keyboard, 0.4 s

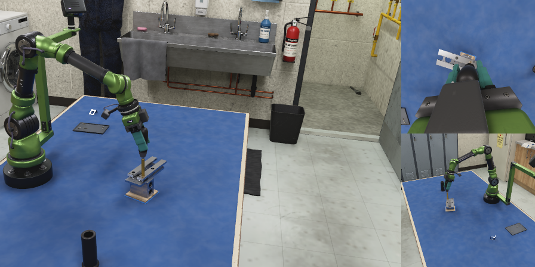R -151 611 1201, 35 94 1, 0 1 -100, 40. Camera 832, 3 42 91, 100 -6 0

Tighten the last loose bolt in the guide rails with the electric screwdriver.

> r5 x10
